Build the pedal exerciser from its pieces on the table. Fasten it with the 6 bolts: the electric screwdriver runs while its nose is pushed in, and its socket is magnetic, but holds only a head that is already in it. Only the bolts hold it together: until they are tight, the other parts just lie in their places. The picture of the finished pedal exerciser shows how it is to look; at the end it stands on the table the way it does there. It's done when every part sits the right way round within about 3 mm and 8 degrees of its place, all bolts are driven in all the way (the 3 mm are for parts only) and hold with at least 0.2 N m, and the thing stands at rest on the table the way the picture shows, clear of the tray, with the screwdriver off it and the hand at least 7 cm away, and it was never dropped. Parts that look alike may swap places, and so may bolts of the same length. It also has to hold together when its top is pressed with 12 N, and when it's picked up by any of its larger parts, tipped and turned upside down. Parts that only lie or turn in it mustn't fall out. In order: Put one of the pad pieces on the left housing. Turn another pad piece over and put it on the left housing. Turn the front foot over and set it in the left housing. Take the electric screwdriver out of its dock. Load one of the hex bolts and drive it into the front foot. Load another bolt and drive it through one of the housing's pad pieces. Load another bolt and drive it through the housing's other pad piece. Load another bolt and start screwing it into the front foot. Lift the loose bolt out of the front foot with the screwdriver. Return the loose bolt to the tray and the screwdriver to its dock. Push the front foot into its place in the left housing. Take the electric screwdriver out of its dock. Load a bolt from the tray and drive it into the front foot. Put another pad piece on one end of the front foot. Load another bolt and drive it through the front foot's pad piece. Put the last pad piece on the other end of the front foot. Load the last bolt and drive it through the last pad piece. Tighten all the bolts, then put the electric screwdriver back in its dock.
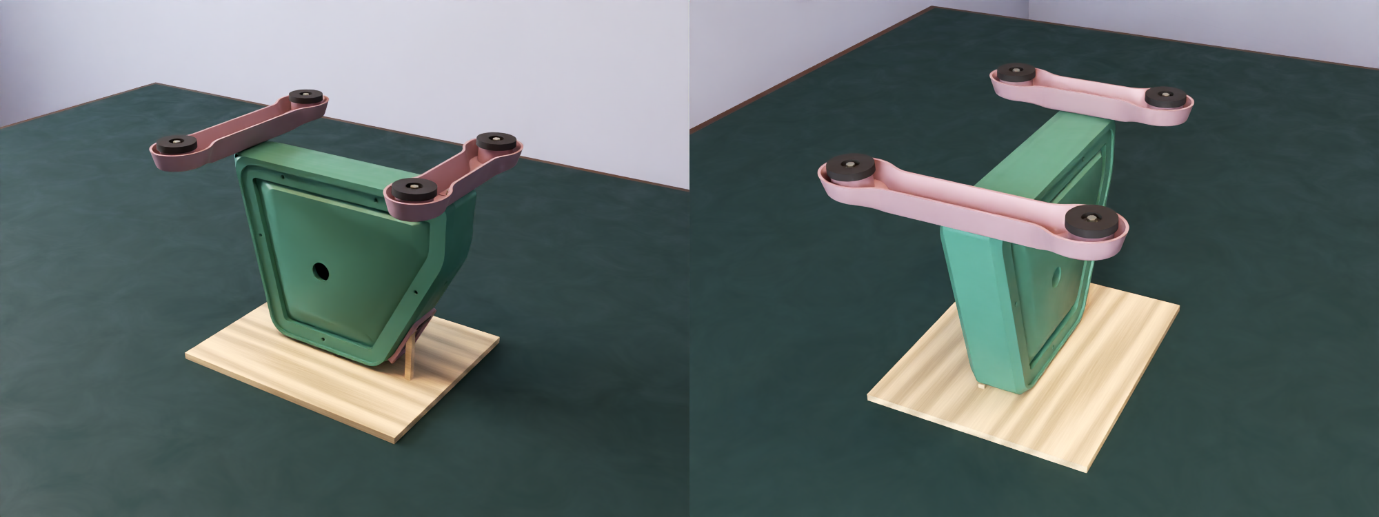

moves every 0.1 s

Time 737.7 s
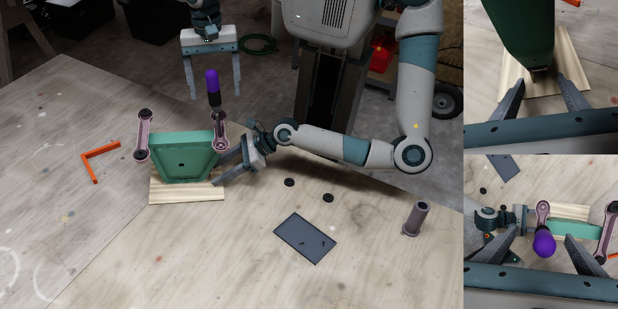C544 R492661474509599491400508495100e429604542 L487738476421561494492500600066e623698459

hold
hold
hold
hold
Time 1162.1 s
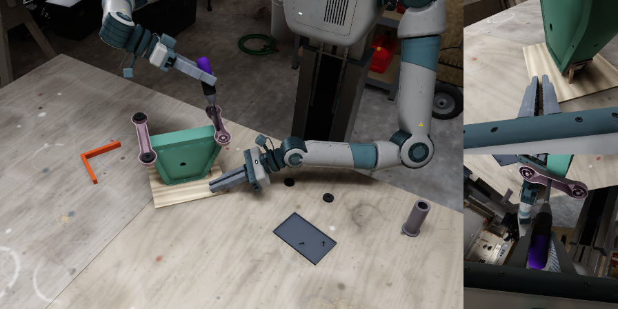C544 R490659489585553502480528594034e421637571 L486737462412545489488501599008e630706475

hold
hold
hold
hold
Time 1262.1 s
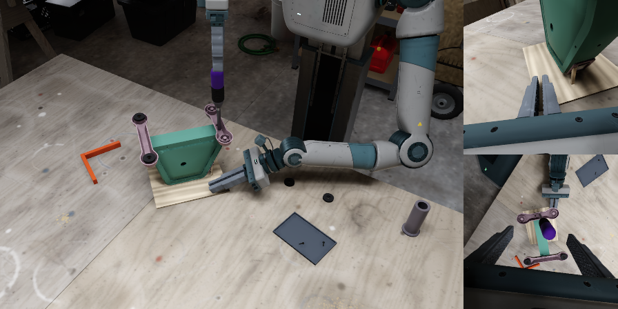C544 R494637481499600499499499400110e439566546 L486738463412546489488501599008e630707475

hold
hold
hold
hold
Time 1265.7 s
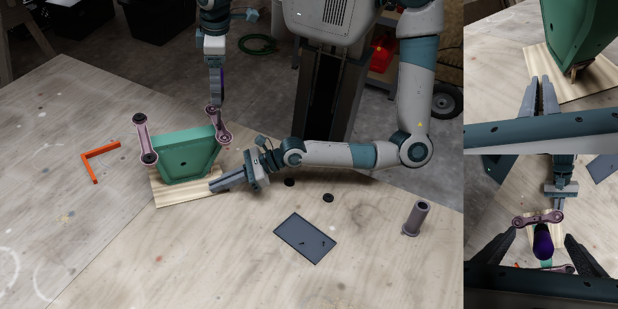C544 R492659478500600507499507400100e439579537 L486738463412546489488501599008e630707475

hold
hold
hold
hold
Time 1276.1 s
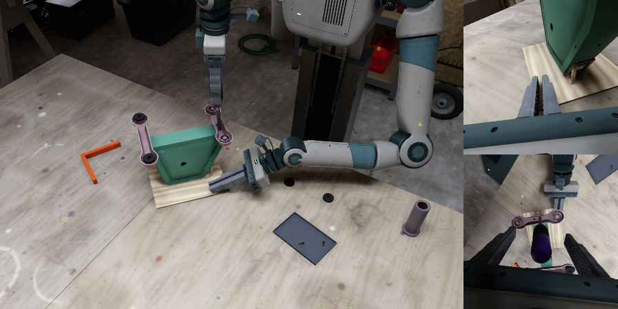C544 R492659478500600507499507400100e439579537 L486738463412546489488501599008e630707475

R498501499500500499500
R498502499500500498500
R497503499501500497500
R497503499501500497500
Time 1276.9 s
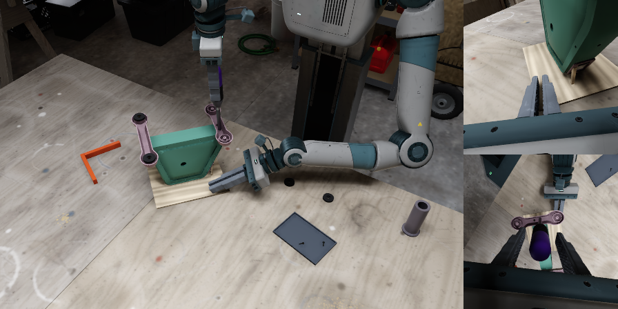C544 R492660478504600508499508400062e437581538 L486738463412546489488501599008e630707475

R499500500500500500460
R499500499500500500460
R499500499500500500460
R499501498499500500490
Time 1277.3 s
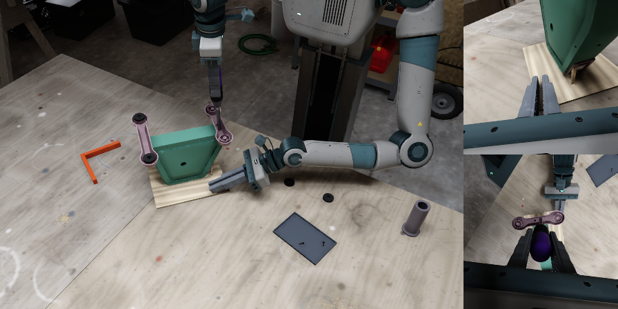C544 R492660478504600509499509400033e437581538 L486738463412546489488501599008e630707475

R499501498499500500490
R499501499499500500490
hold
R499500498
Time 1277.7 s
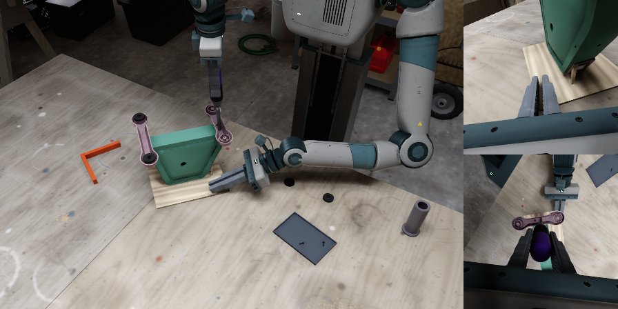C544 R492660478504600509499509400033e437581538 L486738463412546489488501599008e630707475

hold
hold
hold
hold
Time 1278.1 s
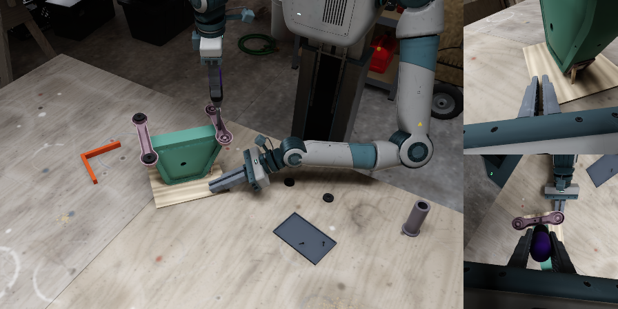C544 R492660478504600509499509400033e437581538 L486738463412546489488501599008e630707475

hold
hold
hold
hold
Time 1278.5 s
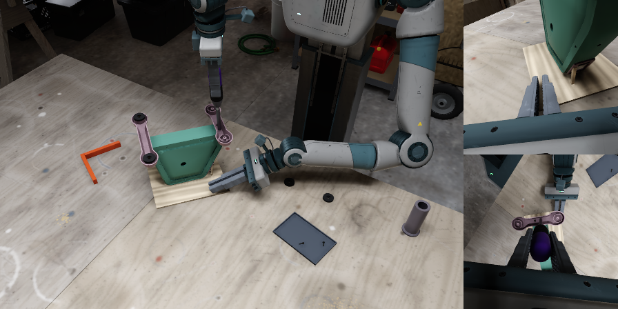C544 R492660478504599509499509400032e437581538 L486738463412546489488501599008e630707475

hold
R500500498499492501500
R502500497499481501500
R504500497499470502500
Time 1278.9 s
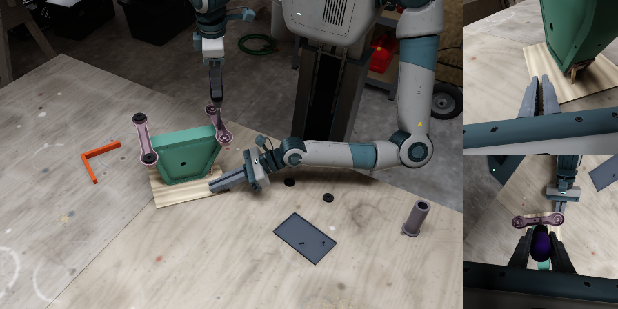C544 R492660478503599510509510401033e438581537 L486738463412546489488501599008e630707475

R505500497499465502500
R506500498499463502500e507499490
R506500499499463502500
R505500500499462502500
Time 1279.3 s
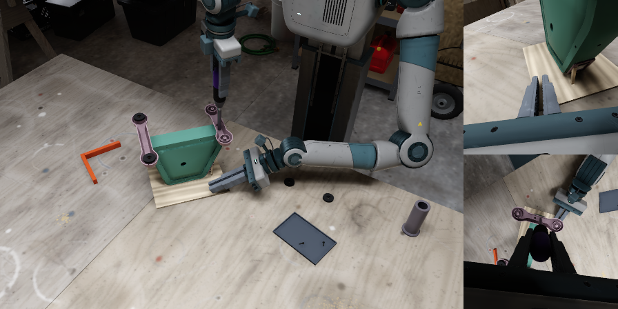C544 R494660478497599510547511412033e440581534 L486738463412546489488501599008e630707475

R505500501499462501500
R505500502498462501500
R504500502499463500500
R504500502499463500500
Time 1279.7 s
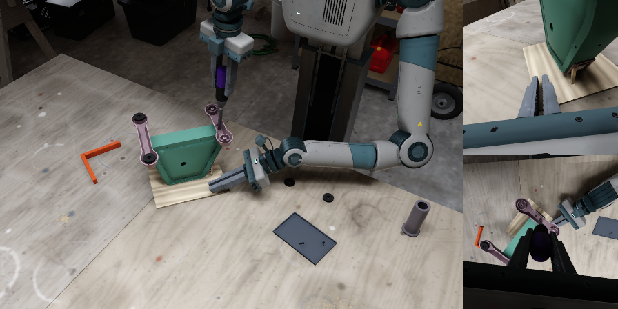C544 R496660479493599508574511434033e441582532 L486738463412546489488501599008e630707475

R504500502499463500500
R503500502499470500500
hold
hold
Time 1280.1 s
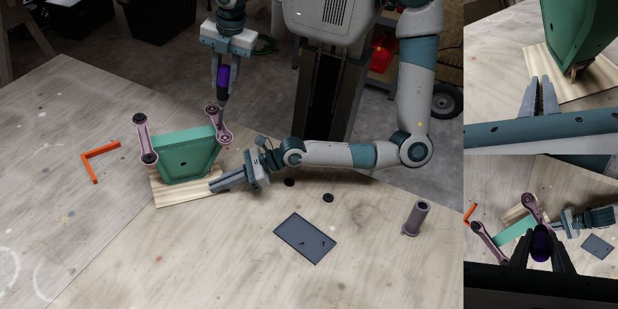C544 R497660480491599505592510463033e440584532 L486738463412546489488501599008e630707475

R502500499499497500500
hold
hold
hold
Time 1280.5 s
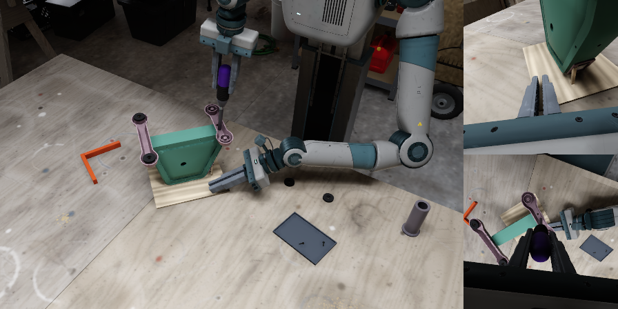C544 R497660480491599505593511465032e440584532 L486738463412546489488501599008e630707475

hold
hold
hold
R501500499
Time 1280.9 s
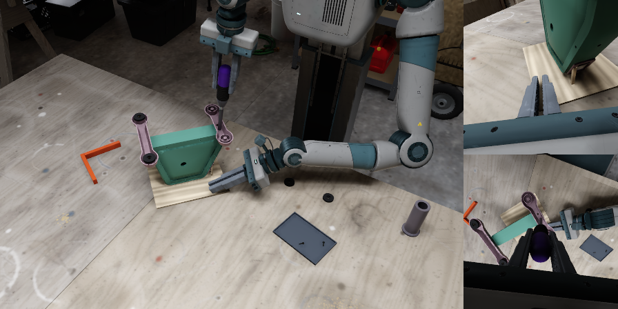C544 R497660480491599505593511465032e440584532 L486738462412546489488501599008e630707475

hold
R501500500499493500500e499498502
R502501501499482500500
R502501503499472500500
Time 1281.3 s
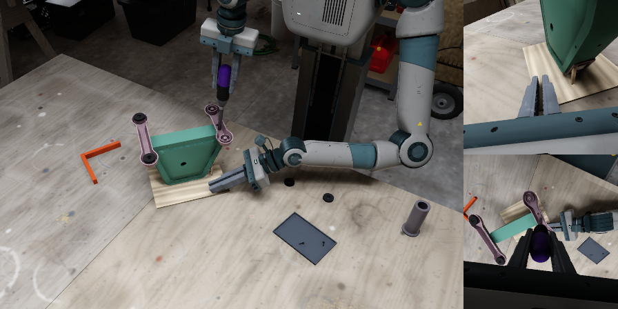C544 R497660480490599504595511471033e440584532 L486738462412546489488501599008e630707475

R502500504499466500500
R501501505499464500500
R501501505499463500500e494504507
R501501505499462500500
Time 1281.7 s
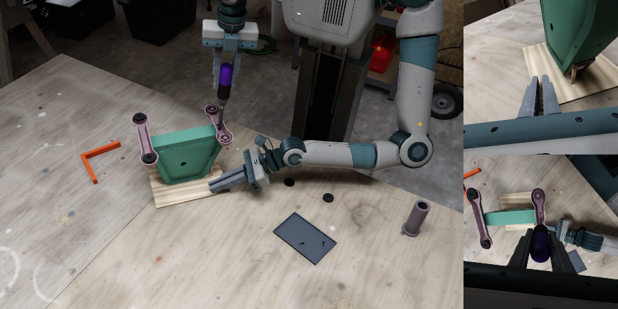C544 R497660481490600500599510513033e438585534 L486738462412546489488501599008e630707475

R501501505499462500500
R500501505499462500500
R499501505498462500500
R499501505498462500500
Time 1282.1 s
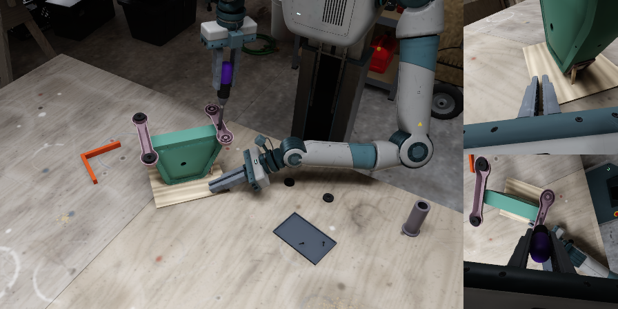C544 R497660483492600497586509551033e436587536 L486738462412546489488501599008e630707475

R498501505498462500500e491505512
R499501505498469500500
hold
hold
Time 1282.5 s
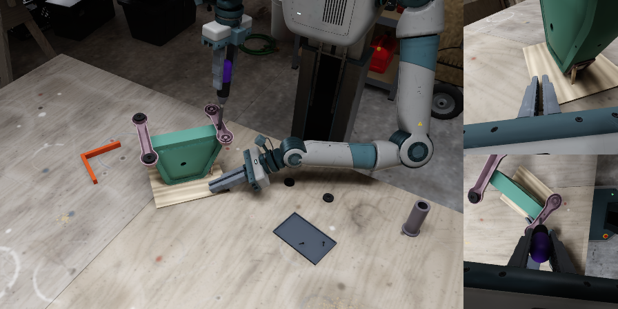C544 R496660484492600494566509575033e434589539 L486738462412546489488501599008e630707475

R500501501498497500500
hold
hold
hold
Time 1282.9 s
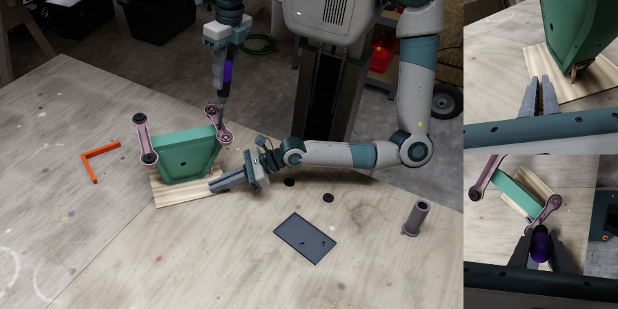C544 R496660484492599494565510576033e434589539 L486738462412546489488501599008e630707475

hold
hold
hold
hold
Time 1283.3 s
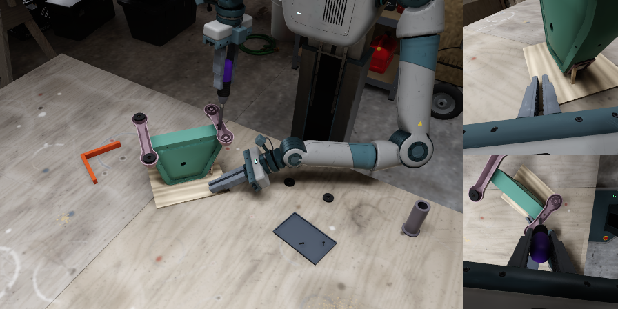C544 R497660484492599493565510576033e434588539 L486738462412546489488501599008e630707475

R499502499
R498501500499493498500
R497501501499482498500
R496501501499472498500
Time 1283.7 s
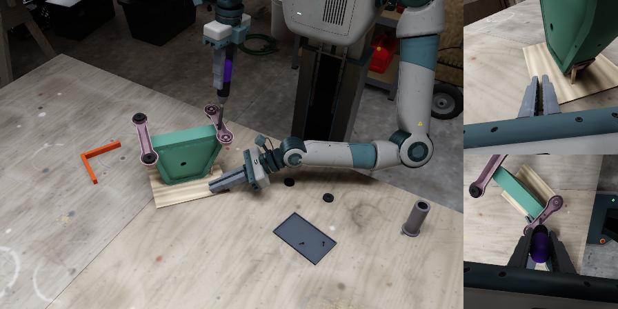C544 R496660484492599493560510579033e434589539 L486738462412546489488501599008e630707475

R496501502499465499500
R495501502499463499500
R495501502498462498500
R494501502498462498500e489510517
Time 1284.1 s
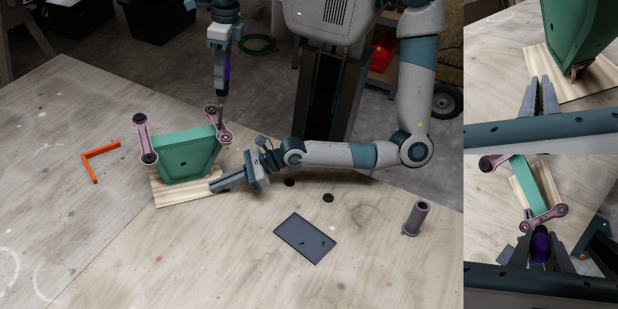C544 R495660485495600493522508597033e431592542 L486738462412546489488501599008e630707475

R494502502498462498500
R494502502498462497500
R493502501498462497500
R493502501498462497500
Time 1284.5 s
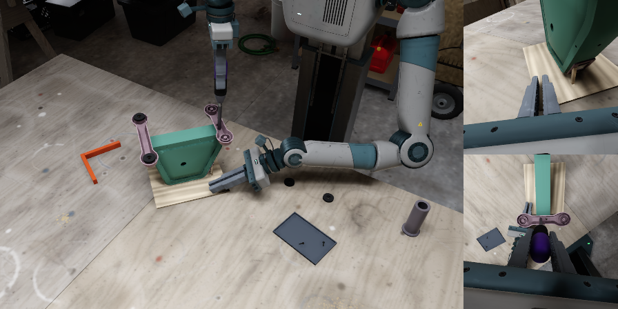C544 R494659485498600492486508599033e430594545 L486738462412545489488501599008e630707475

R493502500498462497500e491512515
R494502500497469497500
hold
hold
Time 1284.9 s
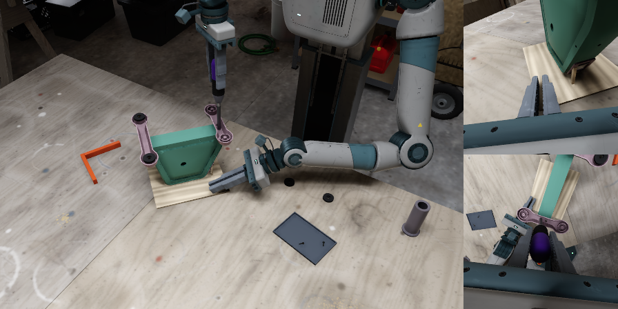C544 R492659485502600493453507588033e428596547 L486738462412546489488501599008e630707475

hold
hold
R499502501497499499500
hold
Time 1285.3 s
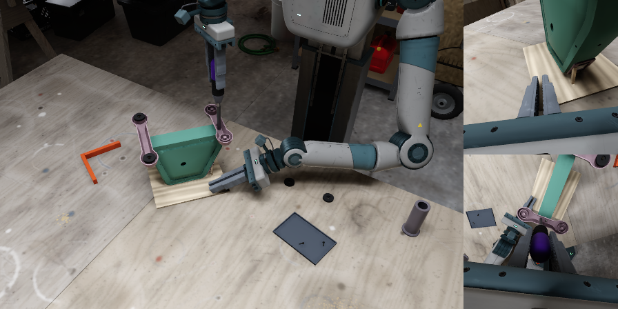C544 R492660485503600493451507587033e428597547 L486738462412546489488501599008e630708475

hold
hold
hold
hold
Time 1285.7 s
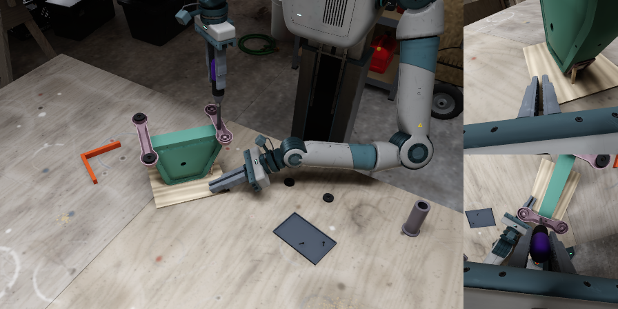C544 R492660485502600494451507587033e428596547 L486738462412546489488501599008e630708475

hold
R498502501497493498500
R497502500497482498500
R495502499497472498500
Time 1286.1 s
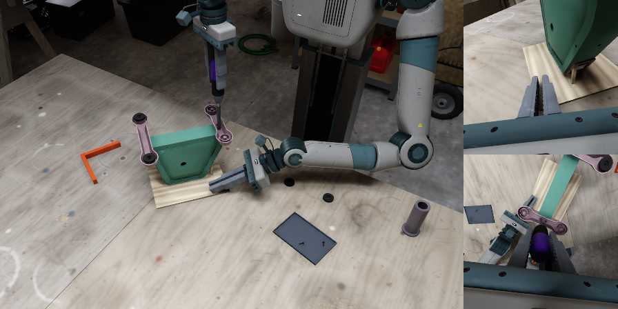C544 R492659484503600494443507582033e428597547 L486738462412546489488501599008e630708475

R494502499497466497500
R494502499497464497500e494510509
R495502498497463498500
R495502497497462498500
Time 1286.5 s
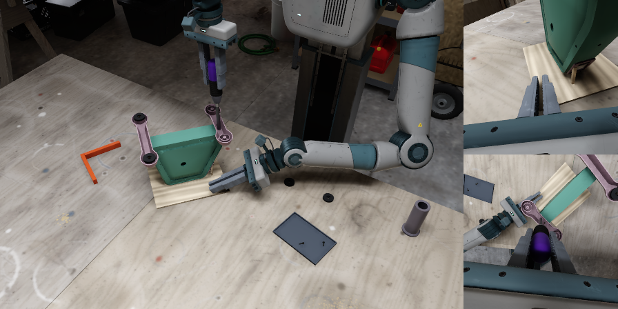C544 R491659484506600496416507554033e428599547 L486738462412546489488501599008e630707475

R496502496498462498500
R497502495498462498500
R497501494498462498500e500507498
R497501494498462498500
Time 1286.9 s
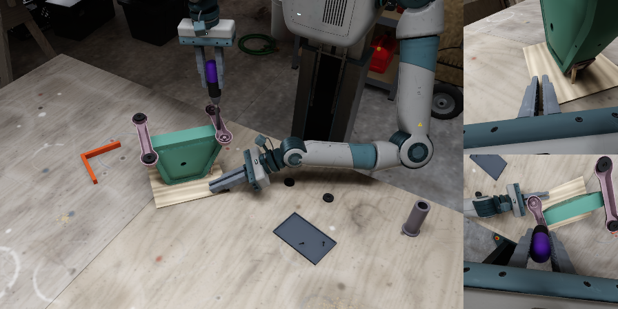C544 R490659483508600499402508516033e428601546 L486738462412546489488501599008e630707475

R497501493498463498500
R498501494498470498500
R498501495498481498500
R499501497498491499500
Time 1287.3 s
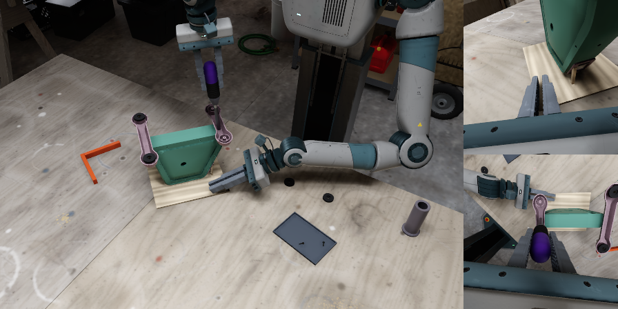C544 R489659481509600502401509486033e429603544 L486738462412546489488501599008e630707475

hold
hold
hold
hold
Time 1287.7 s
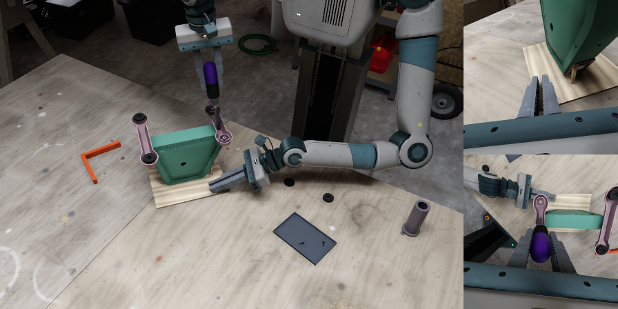C544 R489659481510600502402510484033e428603544 L486738462412546489488501599008e630707475

hold
hold
hold
hold
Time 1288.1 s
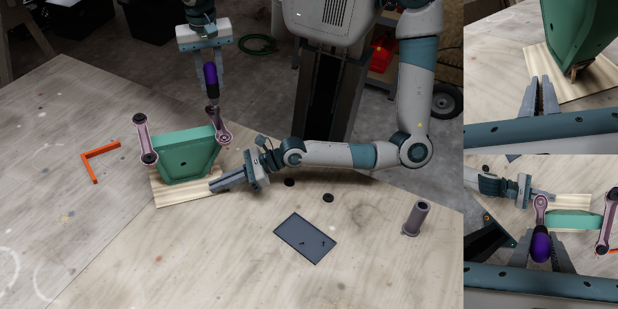C544 R489660481510600502402510484033e429603544 L486738462412546489488501599008e630707475

R500502498498500500540
R500502498498500500540
R500502498499500500540
R499501499499501500531
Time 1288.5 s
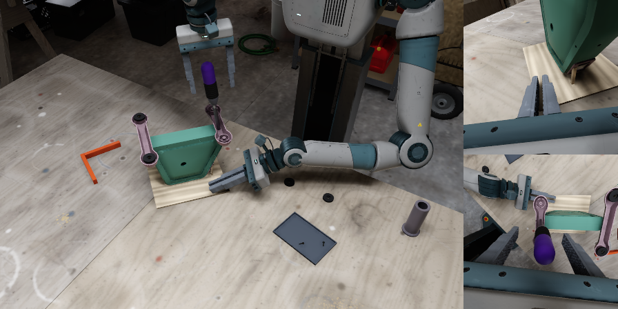C544 R490660481509600501402509483103e428604544 L486738462412546489488501599008e630707475

hold
hold
hold
hold
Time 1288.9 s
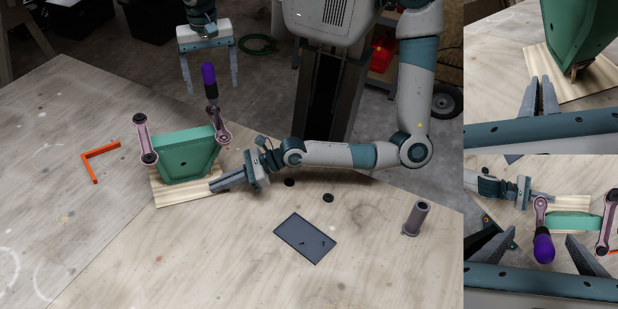C544 R490660481509600500402509484104e428604544 L486738462412546489488501599008e630707475

hold
hold
hold
hold
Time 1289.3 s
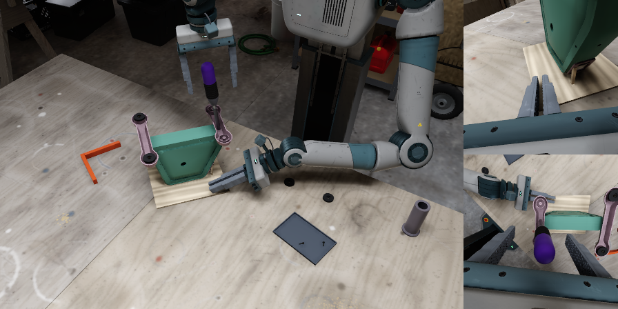C544 R490660481509600500402509484104e428604544 L486738462412546489488501599008e630707475

hold
hold
hold
hold
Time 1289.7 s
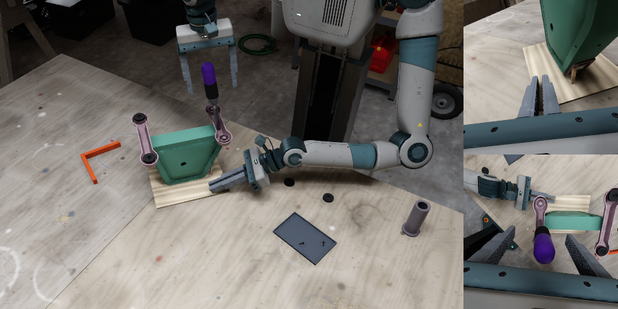C544 R490660481509600500402509484104e428604544 L486738462412546489488501599008e630707475

hold
hold
hold
hold
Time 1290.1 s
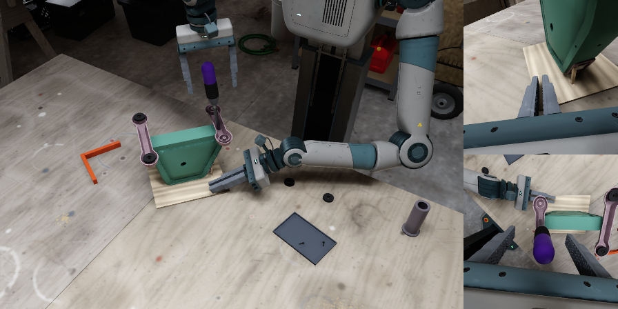C544 R490660481509600500402509484104e428604544 L486738462412546489488501599008e630707475

hold
hold
hold
hold
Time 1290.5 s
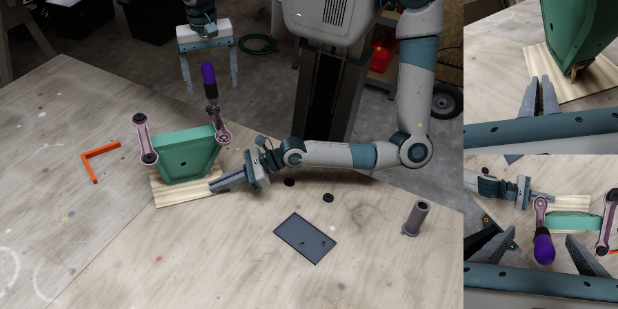C544 R490660481509600500402509484104e428604544 L486738462412546489488501599008e630707475

hold
hold
hold
hold
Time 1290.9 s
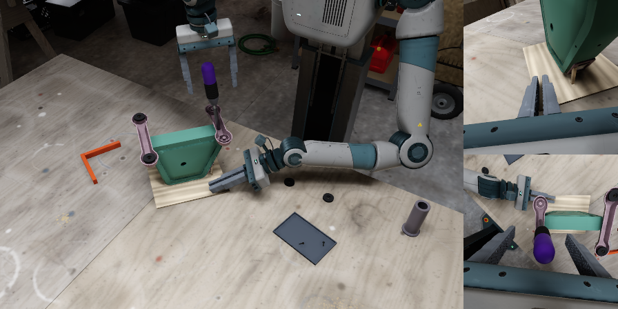C544 R490660481509600500402509484104e428604544 L486738462412546489488501599008e630707475

hold
hold
hold
hold
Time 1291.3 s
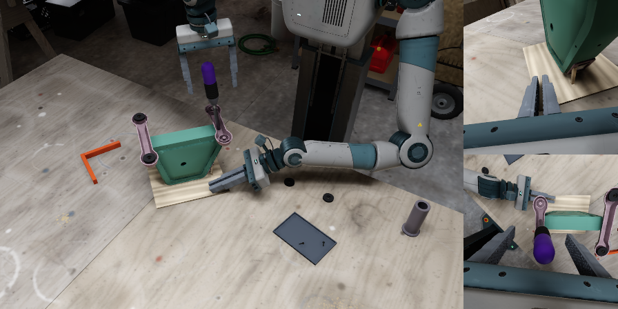C544 R490660481509600500402509484104e428604544 L486738462412546489488501599008e630707475

hold
hold
hold
hold
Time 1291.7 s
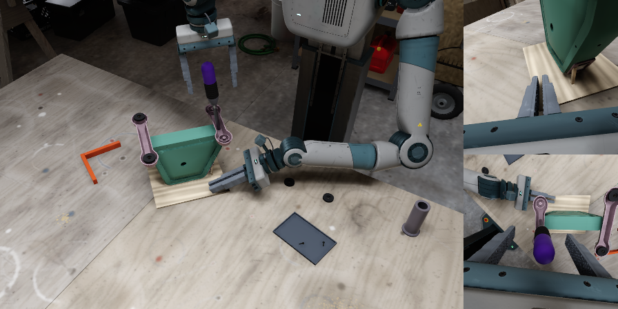C544 R490660481509600500402509484104e428604544 L486738462412546489488501599008e630707475

hold
hold
hold
hold
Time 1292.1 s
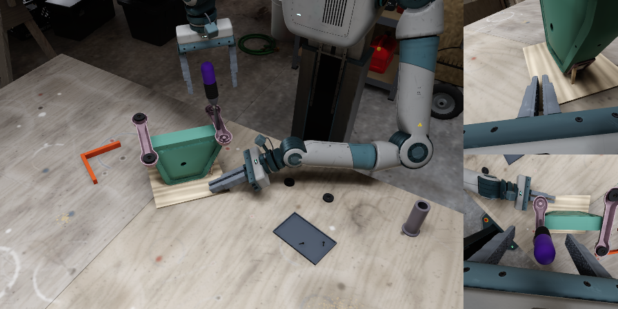C544 R490660481509600500402509484104e428604544 L486738462412546489488501599008e630707475

hold
hold
hold
hold
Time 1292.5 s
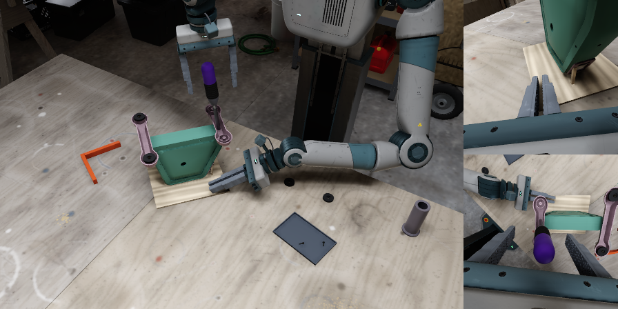C544 R490660481509600500402509484104e428604544 L486738462412546489488501599008e630707475

hold
hold
hold
hold
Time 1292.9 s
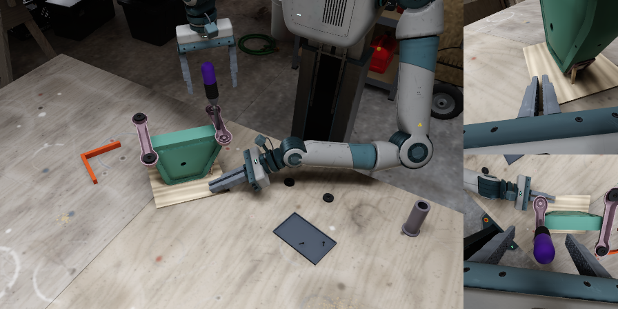C544 R490660481509600500402509484104e428604544 L486738462412546489488501599008e630707475

hold
hold
hold
hold
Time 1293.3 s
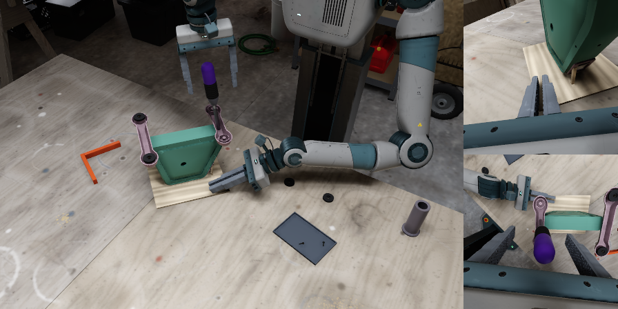C544 R490660481509600500402509484104e428604544 L486738462412546489488501599008e630707475

hold
hold
hold
hold
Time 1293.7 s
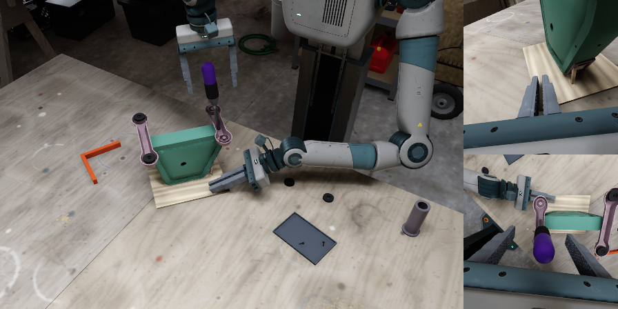C544 R490660481509600500402509484104e428604544 L486738462412546489488501599008e630707475

hold
hold
hold
hold
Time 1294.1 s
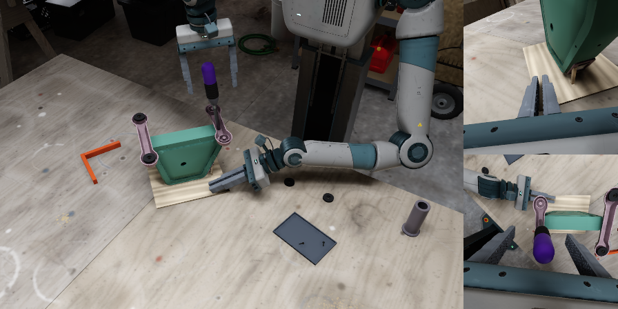C544 R490660481509600500402509484104e428604544 L486738462412546489488501599008e630707475

hold
hold
hold
hold
